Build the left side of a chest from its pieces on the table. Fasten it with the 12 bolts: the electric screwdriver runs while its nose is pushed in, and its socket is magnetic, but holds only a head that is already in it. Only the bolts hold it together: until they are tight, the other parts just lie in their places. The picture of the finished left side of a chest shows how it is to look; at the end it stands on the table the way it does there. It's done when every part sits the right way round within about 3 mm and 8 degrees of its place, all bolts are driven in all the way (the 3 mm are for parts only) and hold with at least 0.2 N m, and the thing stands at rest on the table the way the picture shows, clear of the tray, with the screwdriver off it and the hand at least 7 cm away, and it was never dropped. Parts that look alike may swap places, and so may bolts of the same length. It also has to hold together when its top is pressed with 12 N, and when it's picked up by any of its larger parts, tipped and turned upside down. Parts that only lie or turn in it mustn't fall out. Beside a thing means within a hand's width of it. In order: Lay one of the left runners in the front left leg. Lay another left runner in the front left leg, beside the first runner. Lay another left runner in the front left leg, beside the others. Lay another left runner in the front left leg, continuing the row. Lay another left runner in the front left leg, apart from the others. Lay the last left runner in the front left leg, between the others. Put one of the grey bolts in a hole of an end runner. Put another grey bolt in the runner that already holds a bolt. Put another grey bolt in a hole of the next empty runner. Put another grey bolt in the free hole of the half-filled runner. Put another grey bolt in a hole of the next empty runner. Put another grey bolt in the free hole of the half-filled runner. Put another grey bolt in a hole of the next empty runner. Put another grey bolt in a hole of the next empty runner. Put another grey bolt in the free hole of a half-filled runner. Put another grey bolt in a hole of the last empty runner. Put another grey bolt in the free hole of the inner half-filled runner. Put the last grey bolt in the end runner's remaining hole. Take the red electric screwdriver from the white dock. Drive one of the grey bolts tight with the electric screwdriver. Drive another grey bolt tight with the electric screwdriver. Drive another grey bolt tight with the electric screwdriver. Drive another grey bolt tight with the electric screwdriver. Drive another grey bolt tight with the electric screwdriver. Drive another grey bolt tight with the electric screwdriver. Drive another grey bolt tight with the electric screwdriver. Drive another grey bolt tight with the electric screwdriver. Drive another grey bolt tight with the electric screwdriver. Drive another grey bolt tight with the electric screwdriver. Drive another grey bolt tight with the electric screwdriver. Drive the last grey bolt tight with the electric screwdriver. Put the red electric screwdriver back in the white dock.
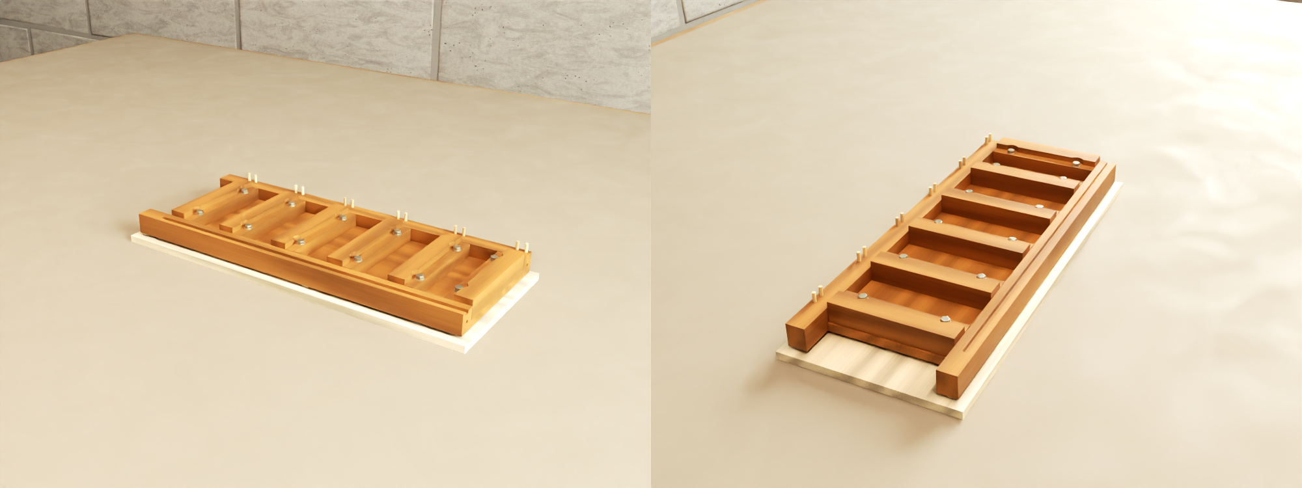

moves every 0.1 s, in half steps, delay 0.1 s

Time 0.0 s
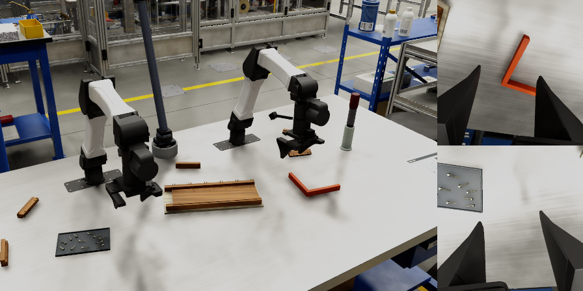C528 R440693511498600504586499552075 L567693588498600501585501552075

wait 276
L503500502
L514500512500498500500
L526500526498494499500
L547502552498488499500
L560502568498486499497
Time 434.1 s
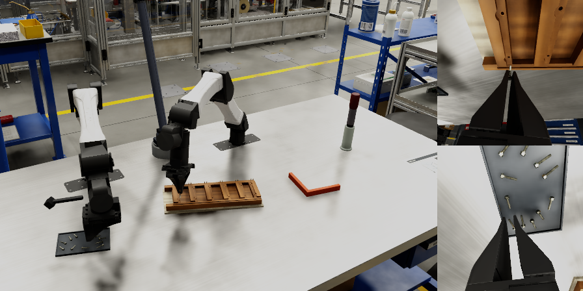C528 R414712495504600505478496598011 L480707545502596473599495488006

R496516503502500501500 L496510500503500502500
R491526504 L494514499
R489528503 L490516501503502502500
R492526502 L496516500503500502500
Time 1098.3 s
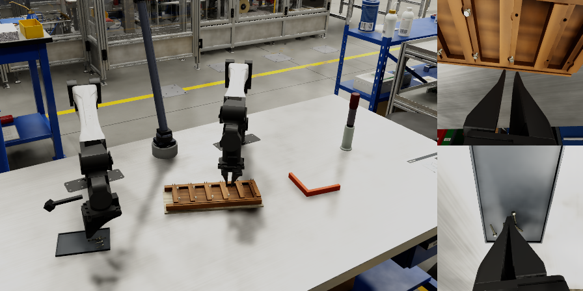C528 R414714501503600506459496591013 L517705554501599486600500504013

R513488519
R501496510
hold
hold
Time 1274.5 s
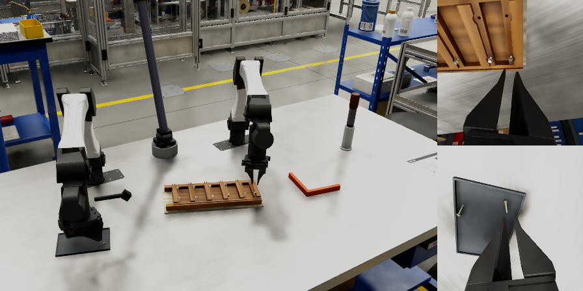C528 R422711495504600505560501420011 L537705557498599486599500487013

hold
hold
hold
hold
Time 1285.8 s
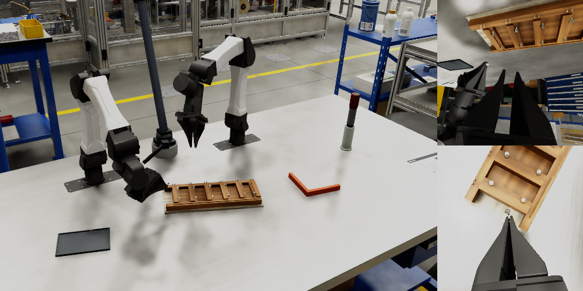C528 R465698550549577540573488433002 L487685579497582443595485473014

R518470602520480477500 L461484545484504507500
R511468603520480477500 L464486544484504507500
R504468599521482480500 L468492537486504508500
R499472591520484481500 L474500526489502508500
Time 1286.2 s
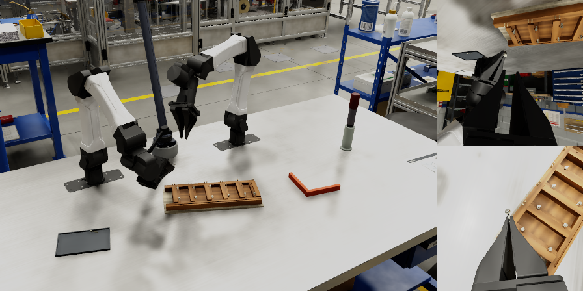C528 R467693571553563557580485442002 L480682587490576435595488471014

R497478567515488486500 L480514507493502505500
R497484546510490490500 L484526491
L489532478
L492530473500500500500
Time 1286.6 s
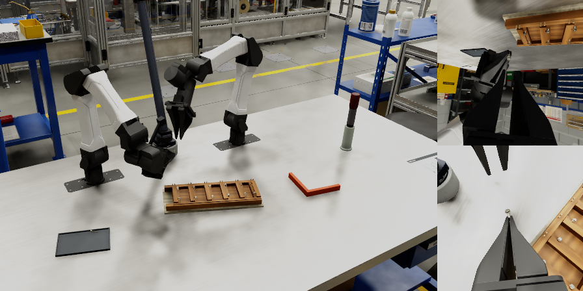C528 R467689581553554565583484447002 L476686587487573433595490470014

R501498503 L496526475503500499500
L498518483
L498512492
R502500501501500498500
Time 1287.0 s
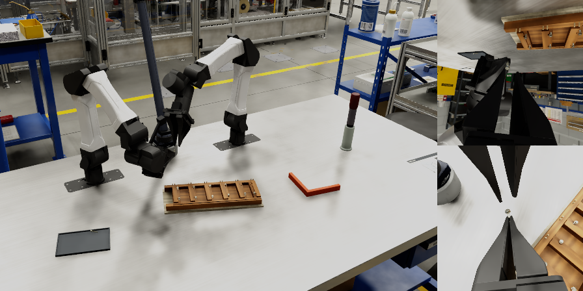C528 R467689581553554565583484446002 L476689583488574434595490471014

hold
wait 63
L499504497
L497508498
L496512495498500499500
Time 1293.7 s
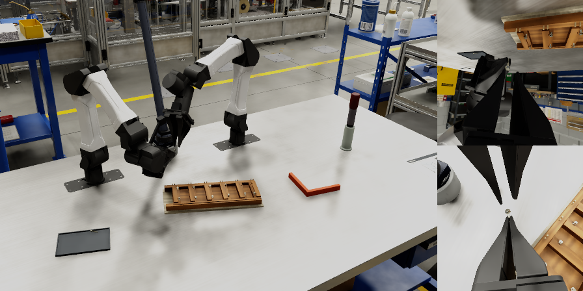C528 R467689581553554565583484446002 L475690583487574434595490470014

L495518493
L498518492
L498516492500502500495
L497510496
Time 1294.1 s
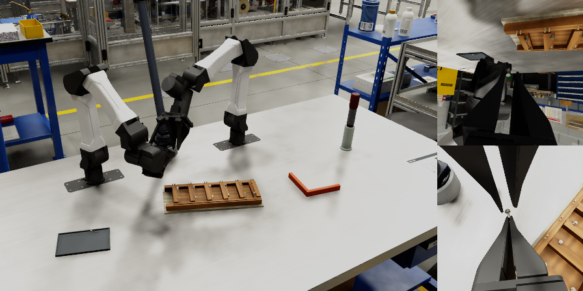C528 R467689581553554565583484446002 L475692582487573433595489471008

L499508497
hold
hold
L504506497501500498497
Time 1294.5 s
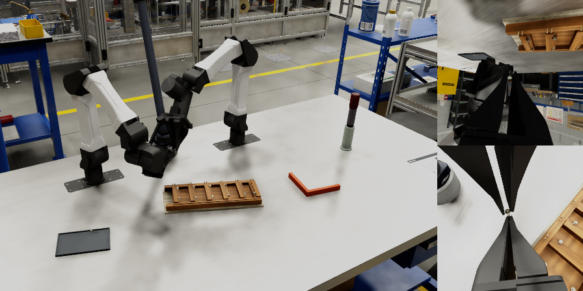C528 R467689581553554565583484446002 L474693581487573433595490470008

hold
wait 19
L500504500
R499500502500500500506 L499500502500500500500
L500498500
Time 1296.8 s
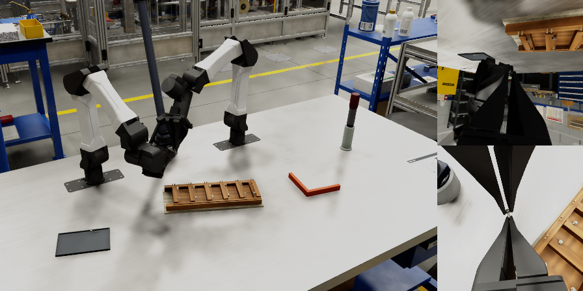C528 R467689581553554565583484446005 L474693582487573433595490470006

R501500503500500500504
R500500500
R497498498
R494494494 L501500498
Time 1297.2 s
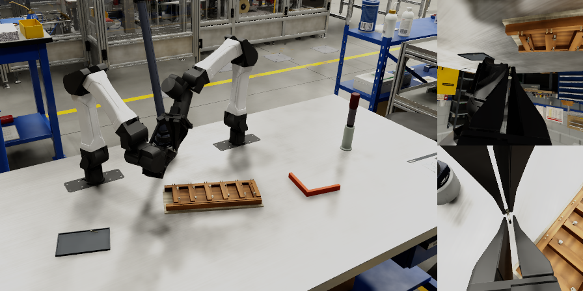C528 R467689581553554565583484446009 L474693582487573433595490470006

R491488483498500499500 L502500497
R486490472491496495500 L511504492504498497500
R481498464480490491505 L526508482508498493500
R473516457466482488500 L548514472517494491500
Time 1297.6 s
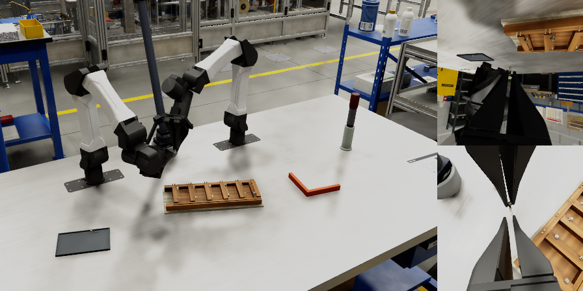C528 R464688576553556563584478450014 L477693580489575435595488471006

R469532453453474482497 L568518465522492489500
R465542448446466481500 L582520464526490490500
R459546442443460484500 L589518468531490490500
R455548438443456486500 L594518475532490495500
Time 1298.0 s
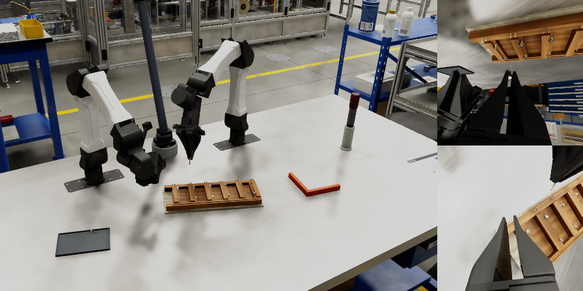C528 R458694567550569553587456475011 L490697574498584446596486475006

R452548434444454489500 L598520482533490498500
R447544431447450493500 L601520488533488503500
R442538424449448497500 L600518490532488504500
R439536417451446498500 L598518493530488508500
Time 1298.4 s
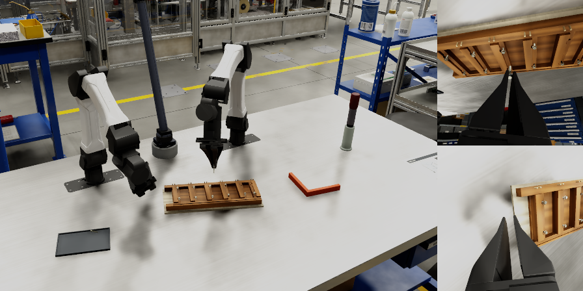C528 R447704552539585537582450528011 L511701570503595469598490481006

R435536415454444500500 L591520498526490510500
R433532416459442504500 L574524503522492510500
R434526414461444508500 L551528503516494509500
R431518411462442511500 L530528501508496507500
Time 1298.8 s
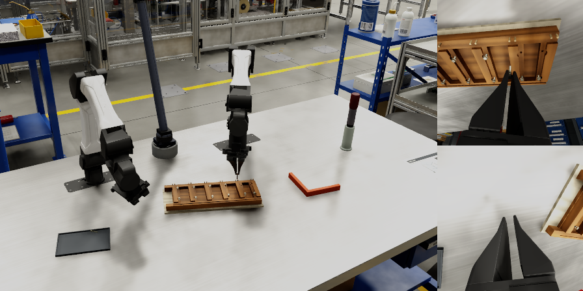C528 R435711536526594522563466570011 L526705571499599484599499487006

R427514410467442514500 L512524500
R427508413473442515500 L503518499
R429504419477444517500
R441498430482454515500
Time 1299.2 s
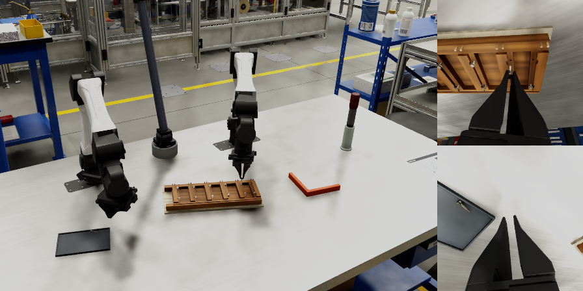C528 R422712521512599511536485592011 L528708570498599485599500488006

R457498450489466512500
R476498468493480508500
hold
hold
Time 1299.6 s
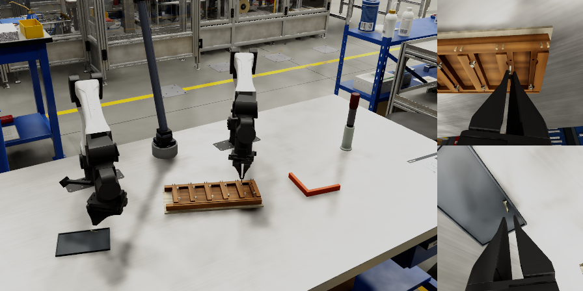C528 R415712512503600506517494598011 L528708570499599485599500488006

R498500495
hold
R497500496
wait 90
R497502498499500502503
R493504501 L498506499503500499500
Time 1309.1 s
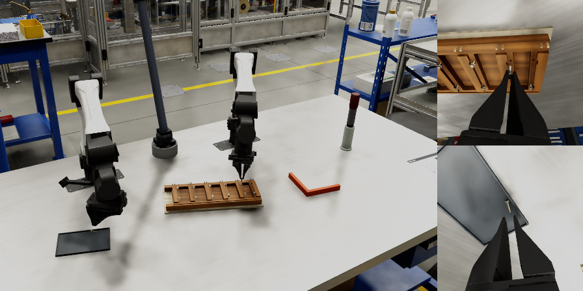C528 R415712512503600505517495598014 L528708571499599485599500488006

R489506503500500500496 L499506497504500497500
R485510506 L502506497504500497500
R483514502498500499496 L499508497505502496500
R486512501498500499497 L497508496
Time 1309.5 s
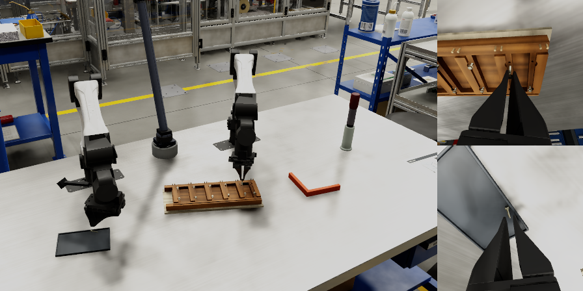C528 R412714513503600506517494598009 L528709570500599487599498488006

R489510499 L497508496501500498500
R495508497497500501497 L498506499
R498510499500500500500 L498506503
R497510501 L498506508
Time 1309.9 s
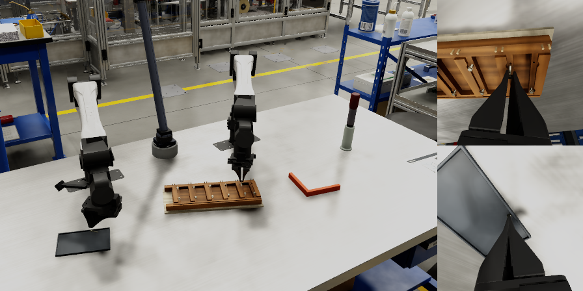C528 R411716513503600505517494598000 L527710570501599487599498487006

R499512502 L500504509
R500514500 L499502511501500498500
R498512499 L498502512
R498508495500500500500 L498502515
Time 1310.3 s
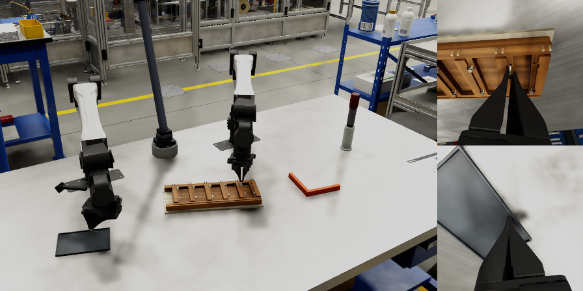C528 R411718513503600505517494598000 L527710570501599486599497487006

R499506490 L499500513
R498504487 L499500513
R497504489 L498500512
R496504491
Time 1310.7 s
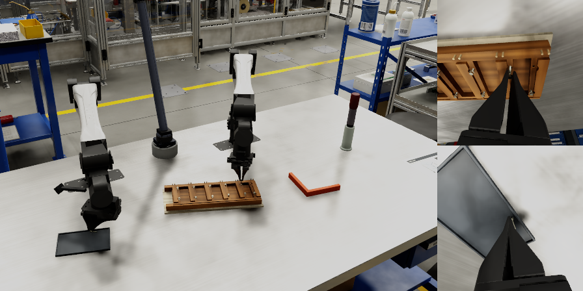C528 R411717511503600505517494598000 L527710572501599486599497487006

R496504491 L498502508
R496504491 L498504503
R496504491 L497506501503500499500
R496504491 L498506499
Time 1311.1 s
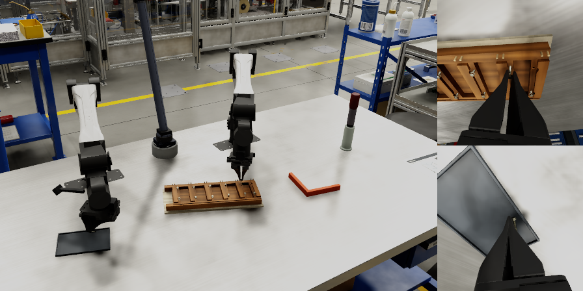C528 R410717510503600505517494598000 L527710572501599487599497487006

R496504491 L500506496
R494504490 L501506494503498499500
R494504490 L499506493
R495502493 L499506493
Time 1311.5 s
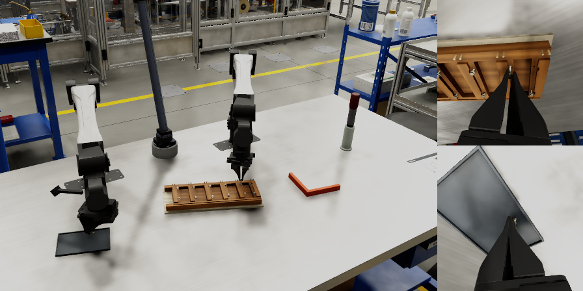C528 R409717508503600505517495598000 L528710571501599488599497488006

R497498494 L500506491
R498492495500500500500 L500506491
R500484496498500499500 L500506491
R499484497 L499506493502500501500
